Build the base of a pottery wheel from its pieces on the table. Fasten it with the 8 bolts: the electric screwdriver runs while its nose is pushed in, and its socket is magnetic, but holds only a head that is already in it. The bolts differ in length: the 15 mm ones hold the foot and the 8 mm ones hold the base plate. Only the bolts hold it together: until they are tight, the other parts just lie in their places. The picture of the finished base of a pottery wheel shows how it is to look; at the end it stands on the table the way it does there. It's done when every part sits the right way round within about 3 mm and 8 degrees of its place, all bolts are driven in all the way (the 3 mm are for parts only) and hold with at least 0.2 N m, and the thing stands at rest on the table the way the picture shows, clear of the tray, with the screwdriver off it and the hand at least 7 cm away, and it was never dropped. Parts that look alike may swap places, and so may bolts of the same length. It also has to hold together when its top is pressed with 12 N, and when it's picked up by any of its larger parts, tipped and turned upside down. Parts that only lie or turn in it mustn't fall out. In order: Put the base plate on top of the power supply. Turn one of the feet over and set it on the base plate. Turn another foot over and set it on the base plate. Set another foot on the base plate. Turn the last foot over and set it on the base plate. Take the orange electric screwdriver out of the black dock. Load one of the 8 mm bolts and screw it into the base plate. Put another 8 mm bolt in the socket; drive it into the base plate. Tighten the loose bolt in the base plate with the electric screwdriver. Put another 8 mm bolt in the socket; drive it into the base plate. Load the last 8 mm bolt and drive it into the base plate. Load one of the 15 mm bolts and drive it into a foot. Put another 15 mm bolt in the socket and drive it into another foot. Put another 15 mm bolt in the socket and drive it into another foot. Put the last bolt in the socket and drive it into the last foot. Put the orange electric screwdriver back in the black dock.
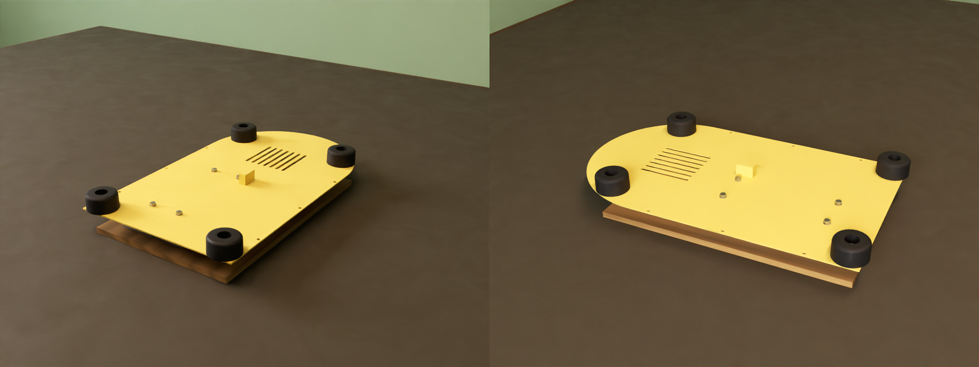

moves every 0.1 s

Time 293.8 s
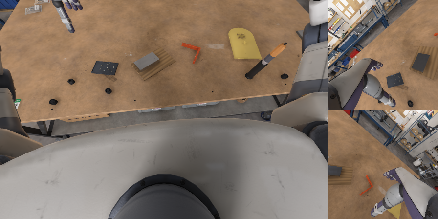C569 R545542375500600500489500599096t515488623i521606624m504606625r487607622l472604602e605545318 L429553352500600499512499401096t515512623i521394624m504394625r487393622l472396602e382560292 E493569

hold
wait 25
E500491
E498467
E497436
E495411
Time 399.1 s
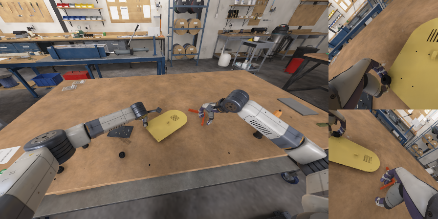C540 R558610362500600500468500595047t515516625i524578625m506578626r490540566l479539559e623585283 L468634377500600499520499402025t515474624i524434626m506435625r490457556l478458551e409580299 E492540

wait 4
Lt503484496
hold
hold
Lt502484496
hold
hold
hold
Lt501484496
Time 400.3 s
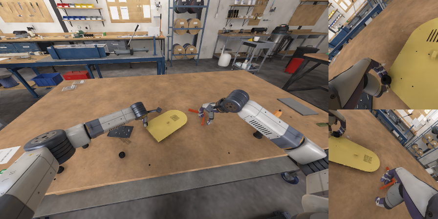C540 R558610362500600500468500595047t515516625i524578625m506578626r490540566l479539559e623585283 L468634377500600499520499402025t516474624i524434626m506435625r490457556l478458551e409580299 E492540

Le502508498
L501500500e505521494
Le509531491
Le512534489
R500500500 Le514534488
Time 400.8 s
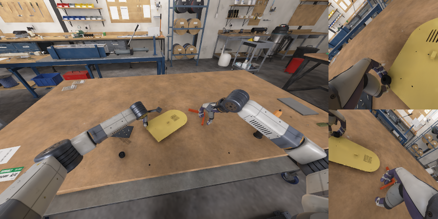C540 R558609362500600500468500595047t515516625i524578625m506578626r490540566l479539559e623585283 L468634377501600498520498402025t516474624i524434626m506435625r490457556l478458551e412590296 E492540

L500501500501500501500e517532488
Le519531488
Le522529488
L500500500500500500500e525528487
Le527526487
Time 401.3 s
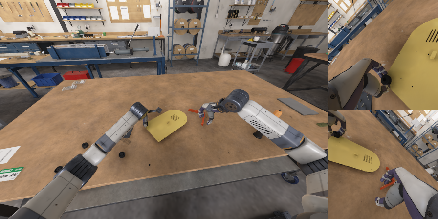C540 R558609362500600500468500595047t515516625i524578625m506578626r490540566l479539559e623585283 L468634377500600499520499402025t516474624i524434626m506435625r490457556l478458551e422605290 E492540

Le526521489
hold
L500500500
hold
hold
L500500500
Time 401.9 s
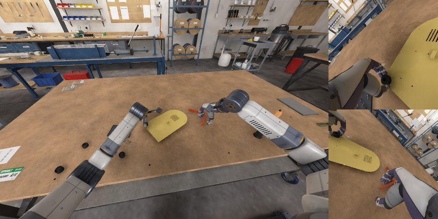C540 R558609362500600500468500595047t515516625i524578625m506578626r490540566l479539559e623585283 L468634377500600499520499402025t516474624i524434626m506435625r490457556l478458551e428611287 E492540

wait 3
Lt501490498i499506499m500503499
Lt500498500i500501500m500501500
Lt500502500i500498500m500498500
L500499500t500504500i500496500m500496500
L500497500t500500499i500499500m500499500
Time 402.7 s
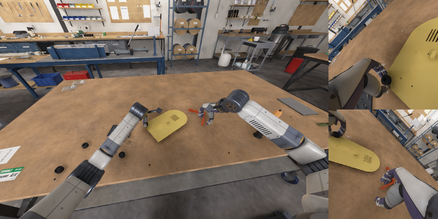C540 R558609362500600500468500595047t515516625i524578625m506578626r490540566l479539559e623585283 L468634377500600499520499402029t515477625i525432626m507433625r490457556l478458551e428611287 E492540

L500491500t500502500i500498500m500498500
L499486499t500508500i500490500m500490500r500501502l500501501
L496480497t500508500r500502506l501502505
L489477493500500499500i499493500r500502504l500502504
L481478487501499498500m500497500r500502507l501502506e474495497
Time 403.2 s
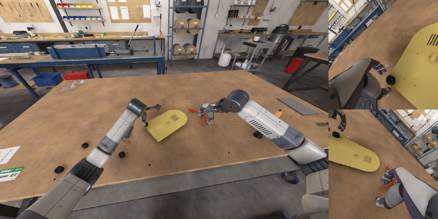C540 R558610362500600500468500595047t515516625i524578625m506578626r490540566l479539559e623585283 L466626376501600499520499402047t515484624i524422626m507422626r490459560l478460555e426609288 E492540

L472484480501499497500t500502500i499499499m500498499
L464493473501499497500r500501505l501501504
L459498469501499496500i500498500m500498500
L457501468502499496500l500500501e460510464
L456501467502499495500t500502500i500498500
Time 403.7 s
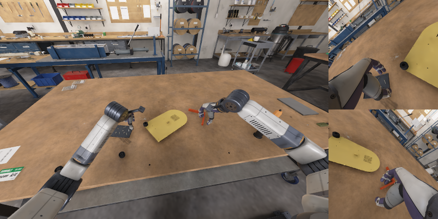C540 R558609362500600500468500595047t515516625i524578625m506578626r490540566l479539559e623585283 L449622363506600503522501402051t515486624i524420626m507420625r490460566l479461559e408612277 E492540

L455502467502498495500m500499500
L455502467501498496500i500499500m500499500
L456501468501499496500
L455500468501499497500t500501500i500499500m500499500
L456500468501498498500
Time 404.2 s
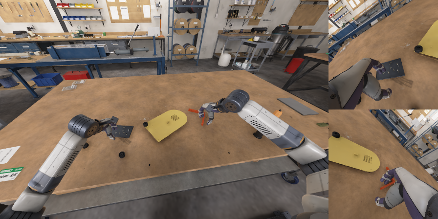C540 R558609362500600500468500595047t515516625i524578625m506578626r490540566l479539559e623585283 L427623346514599506524503403054t515488624i524418626m507419625r490460566l479461559e390614254 E492540

L456500468500497499500
L457500468499497501500
L456500467498497502500
L457501467498496503500
L457501468497496504500
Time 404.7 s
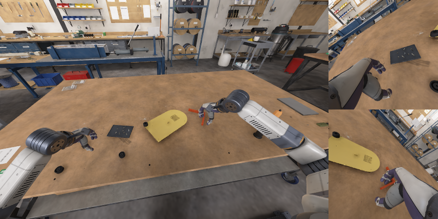C540 R558609362500600500468500595047t515516625i524578625m506578626r490540566l479539559e623585283 L405623330512599506530502405055t515488624i524418625m507418625r490460566l479461559e377607232 E492540

L457500469497496504500
L456500469497496504500
L456500469497496504500
L459502470498496504500
L461505471498496504500
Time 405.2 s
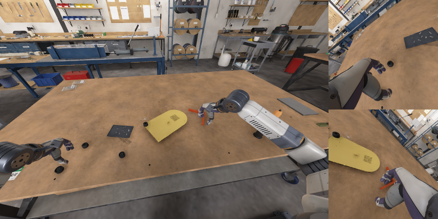C540 R558609362500600500468500595047t515516625i524578625m506578626r490540566l479539559e623585283 L383623315505600502536500407055t515488624i524418625m507418625r490460566l479461559e372597212 E492540

L466509475498497504500
L474512481498497503500
L483514487498498502500
L491513494
L496511498
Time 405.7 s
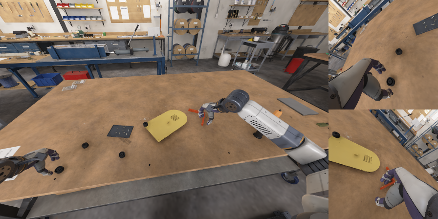C540 R558609362500600500468500595047t515516625i524578625m506578626r490540566l479539559e623585283 L371628306501600500540500408055t515488624i524418625m507418625r490460566l479461559e375598202 E492540

hold
hold
hold
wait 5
Lt500499500i500501500m500501500
L500504500
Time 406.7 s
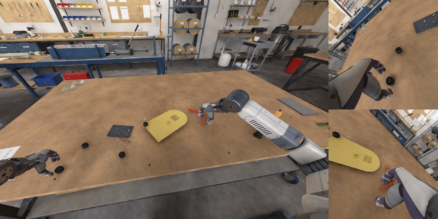C540 R558609362500600500468500595047t515516625i524578625m506578626r490540566l479539559e623585283 L371630306501600500540500408055t515488624i524418625m507418625r490460566l479461559e376599202 E492540

L499508501t500497500i500502500m500502500
L498515501t500496500
L497520502t500491500i500504500m500504500r500499498l500499498
L497522502t500487499i500506500m499506499r500500497l501500497
L498519502t500501500i500501500m500501500r500500499l501500500
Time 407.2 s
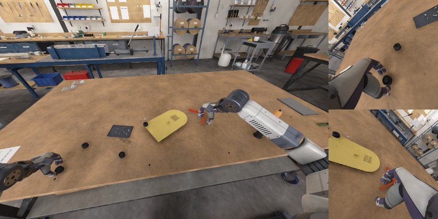C540 R558609362500600500468500595047t515516625i524578625m506578626r490540566l479539559e623585283 L370638306501600500540499408039t515477624i524423625m506424625r490460564l479461557e377601202 E492540

L499513501m500499500r500500502l500500502
L500508500i500498500l500500502
L500504500
hold
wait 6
Lt500496500i500503500m500503500
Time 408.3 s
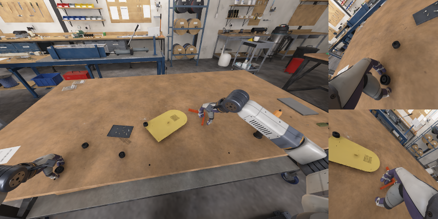C540 R558609362500600500468500595047t515516625i524578625m506578626r490540566l479539559e623585283 L370641307501600500540499408048t515485624i524422625m506422625r490459566l479461559e378602202 E492540

Lt500494500i500505500m500505500
Li500505500
Lt500496500i500505500m500505500
Lt500496500i500505500m500505500
Li500505500m500505500
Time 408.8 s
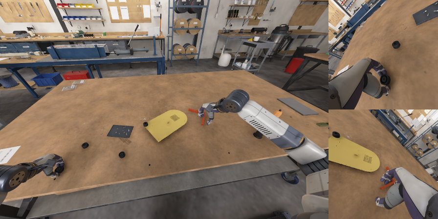C540 R558609362500600500468500595047t515516625i524578625m506578626r490540566l479539559e623585283 L370641307501600500540499408033t515477624i524430625m506430625r490459566l479461559e378602202 E492540

Lt500496500i500505500m500505500
Lt500496500i500505500m500505500
Lt500496500i500505500m500505500
Lt500498500i500501500m500501500
Lt500492498i499503499m500502499r500500498l500500499
Lt501486496i499505498m500504497r500500497l500500497
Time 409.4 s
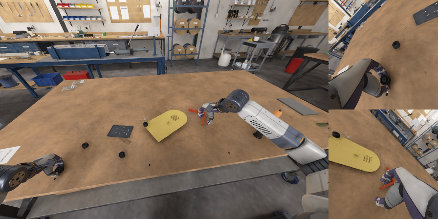C540 R558609362500600500468500595047t515516625i524578625m506578626r490540566l479539559e623585283 L370641307501600500540500408027t515476625i524433626m506433626r490459566l479461559e378602202 E492540

Lt501485496i499507498m500506497
Lt501485497i499508498m500508498r500500497l501500497
Lt501486497i499509498r500500497l501499498
Ll501499498
Li499508498m499507497r500500497l500500498
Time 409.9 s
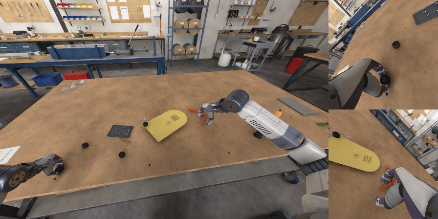C540 R558609362500600500468500595047t515516625i524578625m506578626r490540566l479539559e623585283 L370641307501600500540499408025t515474624i524434625m507434626r490459561l480460555e378602202 E492540

Ll500500498
Lr499500497l500500498
Ll500499498
Lr500499498
Ll500499499
hold
Lr499499499l500499499
R500500500500500501500
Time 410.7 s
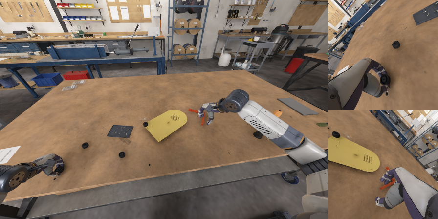C540 R558609362500600500468500595047t515516625i524578625m506578626r490540566l479539559e623585283 L370641307501600500540499408025t515474624i524434625m506434625r490458557l478459551e378602202 E492540

R497499500500500503500 L500498500r499499499
R492498499500500507500i500501500 L500495500r500499499
R485496499499499513500 L500488500
R479495499498499519500 L500481500
R473493499497499524500 L503473501500499499500r500499500
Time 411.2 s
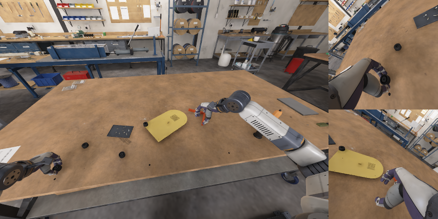C540 R551608362479598499468495595048t515516625i524579625m506578626r490540566l479539559e623587282 L370636307501600500540500408025t515474624i524434625m506434625r490457556l478458551e377601202 E492540

R469493498497499528500t500499500m500501500 L507469504499498497500
R467492498497499530500 L514469508497496494500
R467492499497499530500 L522474512495494491500
R467493499497499530500 L531479516493492487500m500506498
R466494499497499530500t500499500i500501500 L537484519491490484500
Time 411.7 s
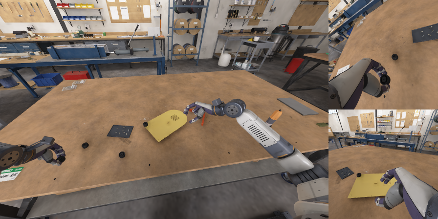C540 R532603361435575493471484594049t515515625i524579625m506579626r490540566l479539559e619597279 L381623312516598493548486413025t515474624i524434625m506434625r490457556l478458551e371596213 E492540

R466494498497499530500 L540486521491489482500
R466494498497499530500m500501500 L542488522491489482500
R466494498497499530500 L543489521491489482500
R465494498497499530500t500499500 L543489521491489482500
R464495498497499530500 L543488521491489482500e508503542
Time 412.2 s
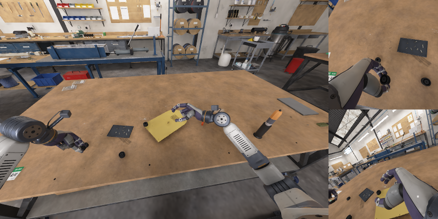C540 R514598359406533488479476595051t515514625i524580625m506580626r490540566l479539559e605614275 L403616322547587484555457428025t515474624i524434625m506434625r490457556l478458551e373600236 E492540

R464496498497499528500 L543487520491489482500e501490536
R464496498497499523500 L542487520491488482500e499486532
R465496497498499518500 L542488520491488481500e507495531
R469498496499500511500 L542489520491488481500e510498530
R474500496500500506500 L543489520491488481500
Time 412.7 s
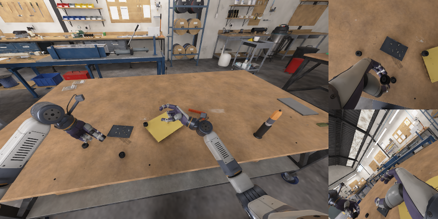C540 R497596358401501486486474596051t515513625i524580625m506580626r490540566l479539559e584628272 L426609332574565484550431448025t515474624i524434625m506434625r490457556l478458551e376596254 E492540

R482500497 L542490520492488482500
R488500498 L543490520491489482500
R494500499 L543490519491489482500
L545489519491488482500
L544489518492488482500
